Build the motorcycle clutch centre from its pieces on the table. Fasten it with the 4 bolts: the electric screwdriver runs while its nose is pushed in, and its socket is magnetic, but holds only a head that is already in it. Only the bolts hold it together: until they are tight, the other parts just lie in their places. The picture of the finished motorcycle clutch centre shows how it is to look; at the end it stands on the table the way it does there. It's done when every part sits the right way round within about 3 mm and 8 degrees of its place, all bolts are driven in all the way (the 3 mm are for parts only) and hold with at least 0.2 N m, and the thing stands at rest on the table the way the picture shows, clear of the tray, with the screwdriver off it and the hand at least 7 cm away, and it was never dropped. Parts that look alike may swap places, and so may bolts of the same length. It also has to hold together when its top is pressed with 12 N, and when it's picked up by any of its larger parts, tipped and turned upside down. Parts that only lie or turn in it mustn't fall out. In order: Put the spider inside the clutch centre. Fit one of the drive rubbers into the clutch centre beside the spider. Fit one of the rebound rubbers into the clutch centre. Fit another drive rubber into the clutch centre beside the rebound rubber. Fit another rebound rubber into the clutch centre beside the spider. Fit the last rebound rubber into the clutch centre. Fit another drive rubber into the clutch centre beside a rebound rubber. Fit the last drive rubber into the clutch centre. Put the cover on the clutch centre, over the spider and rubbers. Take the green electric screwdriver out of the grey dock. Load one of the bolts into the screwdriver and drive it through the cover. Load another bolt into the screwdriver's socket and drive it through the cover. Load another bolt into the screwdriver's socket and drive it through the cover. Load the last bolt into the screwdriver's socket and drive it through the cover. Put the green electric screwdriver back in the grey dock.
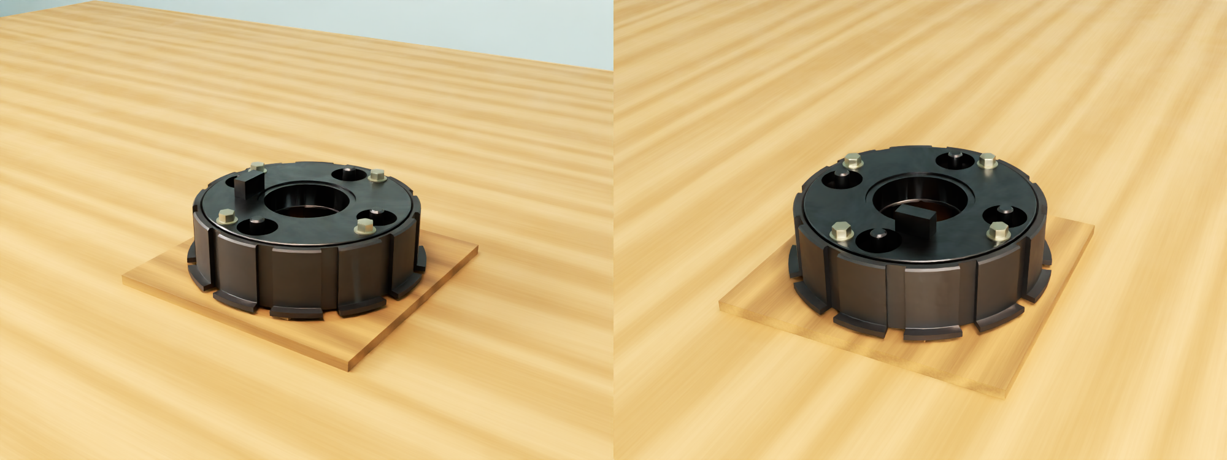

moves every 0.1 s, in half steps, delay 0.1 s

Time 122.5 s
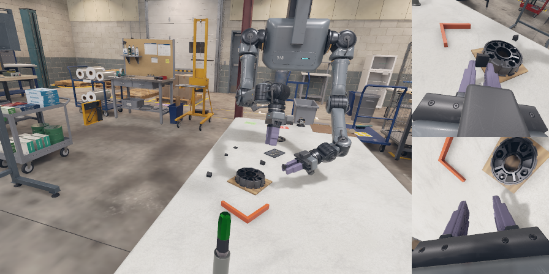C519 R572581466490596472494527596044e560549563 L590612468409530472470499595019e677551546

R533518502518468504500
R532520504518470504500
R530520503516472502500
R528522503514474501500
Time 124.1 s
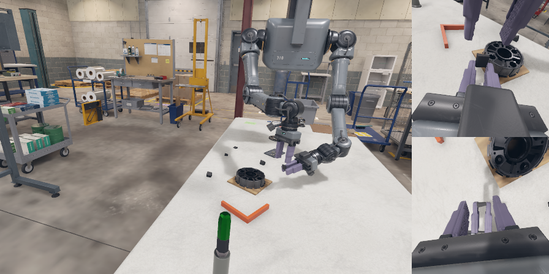C519 R586597467494599490456506589044e566545555 L590612468409531472470499595019e677551546

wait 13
R500502500498498500500
R502506499498498500485
R502512500500496500500
R502514499500496500500
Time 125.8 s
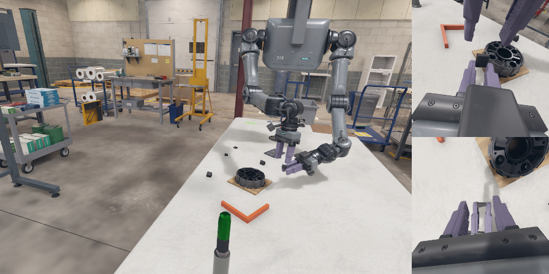C519 R586598467494599490454506589044e565545555 L590612468409531472470499595019e677551546

R502518499498496500500
R504520501
R504520501500498500500
R502516500
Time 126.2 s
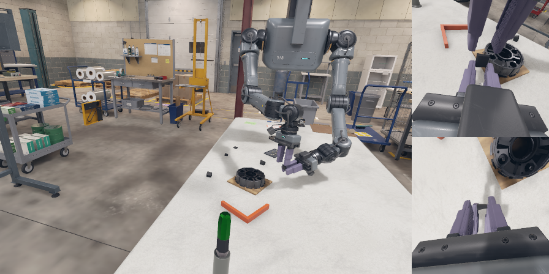C519 R587602467494599489452507588029e563545554 L590612468409531472470499595019e677551546

R502512500
R502510500
R502506500
R502502500
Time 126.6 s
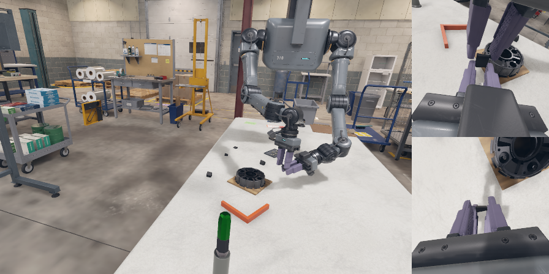C519 R587605467494599489452507587029e563545554 L590612468409531472470499595019e677551546

R502502500500500500482
hold
hold
hold
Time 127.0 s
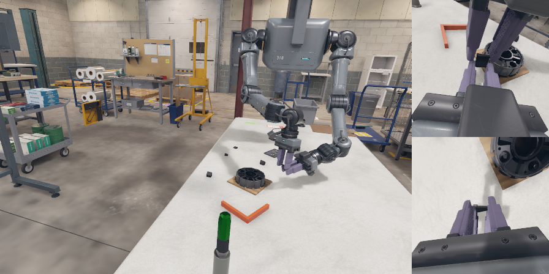C519 R588605467494599489452507587029e563545554 L590612468409531472470499595019e677551546

hold
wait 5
R500498500
hold
hold
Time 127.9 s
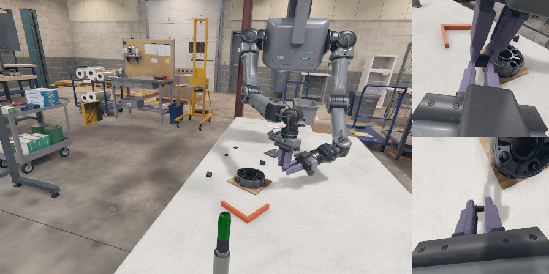C519 R588605467494599489452507587019e563545554 L590612468409530471470499595019e677551546

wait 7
L500500500500500500515
L500500500500500500512
hold
hold
hold
L500500500
L502500500
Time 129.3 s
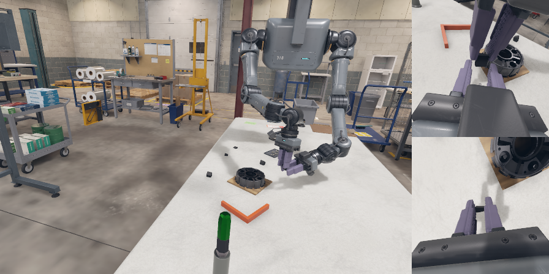C519 R588605467494599489452507587019e563545554 L590612468409530471470499595031e677551546

L506498501
L512496503
R498496500 L519494505
R496490499 L527492508
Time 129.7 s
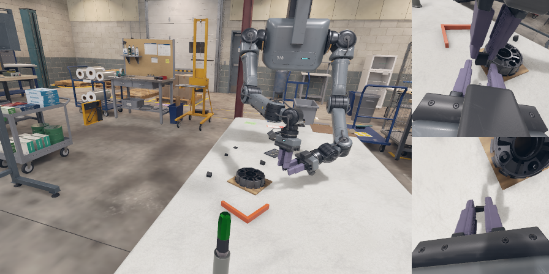C519 R588605467494599489452507587019e563545554 L592611469409530472470499595031e678552548

R492482498 L533490510
R484480496499502504500 L533490510
R470484497498506508500 L529490509e514508520
R453492499499510512500 L523492506
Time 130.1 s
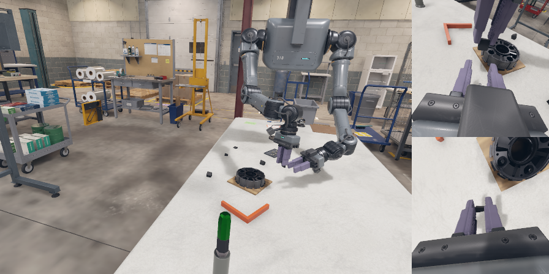C519 R585601466492599488453507588019e563545554 L599609471409531471470499595031e682554552

R438502502498514516500 L515494506
R428512501495518519500 L510496502
R421520502495518521500
R425526503495518519500
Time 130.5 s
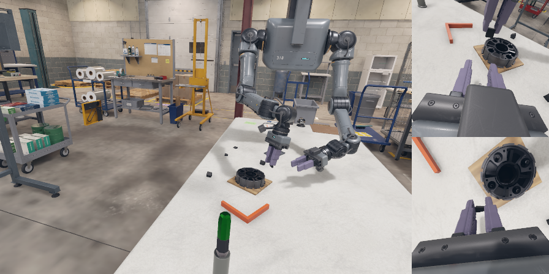C519 R569603467476596488464503593019e553545555 L602608471409531471470499595031e684555555

R440528502496514516500
R459528500497510512500
R478526499499506506500
R490524500
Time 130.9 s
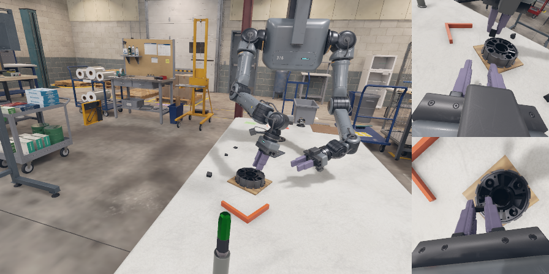C519 R559609467467594489472502596019e548543554 L602608471409530471470499595031e684555555

R498522501
R500522502
R500520502
R500514500
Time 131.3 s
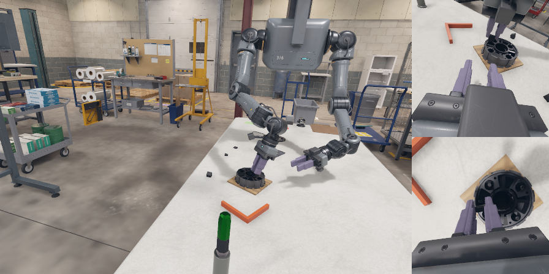C519 R559614467467594489472502596019e547542553 L602608471409530471470499595031e684555555

R500508500
R500504498
hold
hold
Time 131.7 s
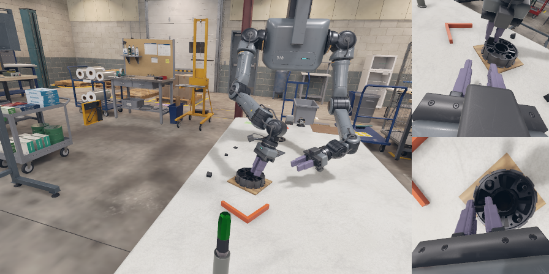C519 R559616467467594489472502596019e547542553 L602608471409530471470499595031e684555555

R500500500
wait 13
R500500500501500504500
R500502502502500509500
R502504500505500512500
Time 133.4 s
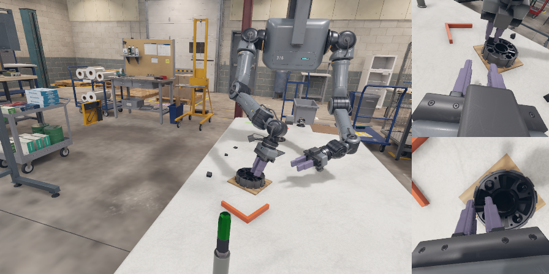C519 R559616467465593489472501596019e547542552 L602608471409530471470499595031e684555555

R501506502510500517500
R502506500510500517500
R500506500507502512500
R500506500503500507500
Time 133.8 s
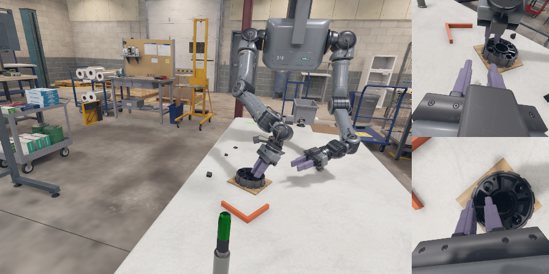C519 R559617467455589495472491596019e551539547 L602608471409530471470499595031e684555555

R500506500
R500504500
R502502499
R505502497
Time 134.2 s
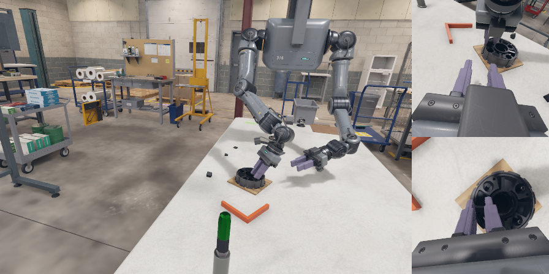C519 R559618467453588495473490596019e553537545 L602608471409530471470499595031e684555555

R505502497499500498500
R502504499496500491500
R500504500492500484500
R500506502490500481500
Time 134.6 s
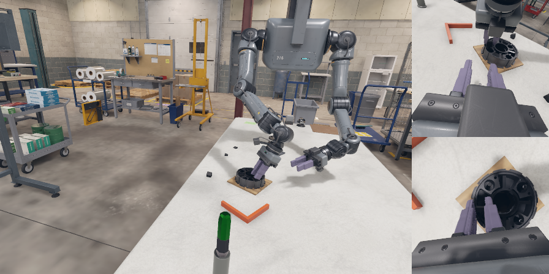C519 R559619467457590494472493596019e552538546 L601608471409530471470499595031e684555555

R498506501492500484500
R496506499495500488500
R496506499497500493500
hold
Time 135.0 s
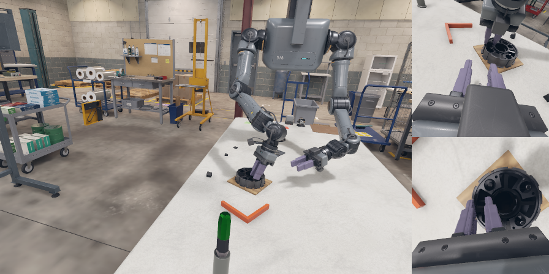C519 R558620467467594489472502596019e547541552 L602608472409530471470499595031e684555555

hold
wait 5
R500502500500500500514
R500502500500500500507
hold
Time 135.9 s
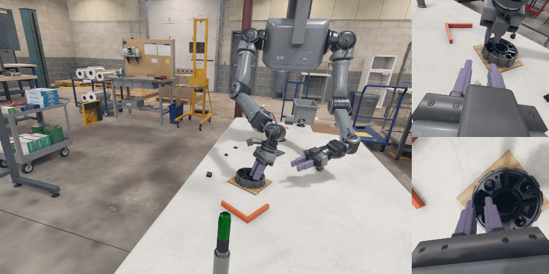C519 R558620467467594489472502596019e547541552 L602608471409530471470499595031e684555555

hold
hold
hold
hold
R500498500501500494500
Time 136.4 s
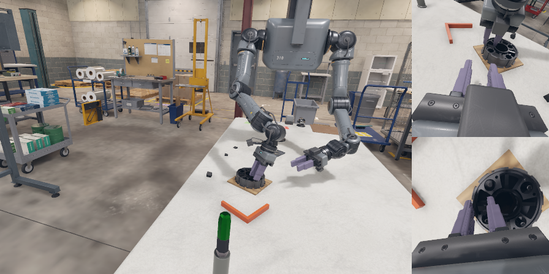C519 R558620467467594489472502596026e547541552 L602608471409530471470499595031e684555555

R502498500503500488500
R504498501507500481500
R506496501508500475500
R506492501509500471500
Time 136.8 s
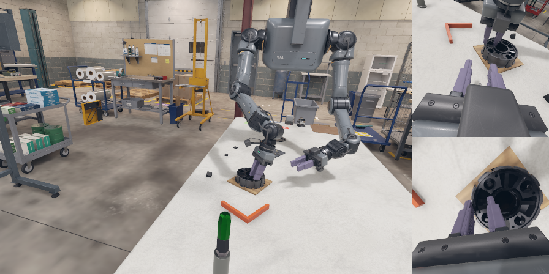C519 R559620467478597492472501596026e549542552 L602608471409530471470499595031e684555555

R506492501509500471500
R506494501508500477500
R504496501504500482474
R502500500502500490500
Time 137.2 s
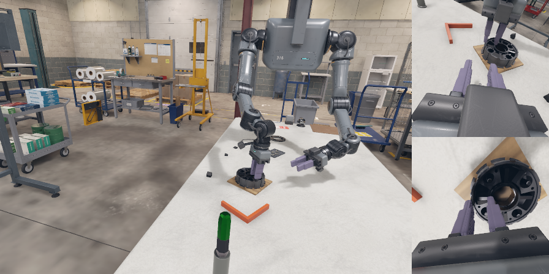C519 R560618467496600498473501596026e551541551 L602608471409530471470499595031e684555555

hold
R500502500
R500504500
R500508502
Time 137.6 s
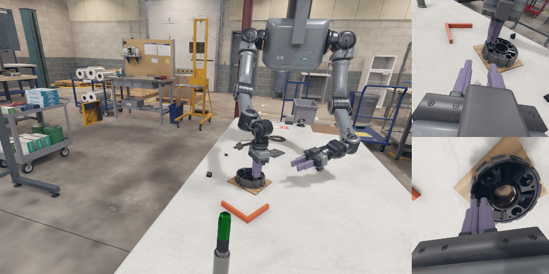C519 R560619467499600498473501596000e551541550 L602608471409530471470499595031e684555555

R498508501
R498508500
R500508498
R500510498
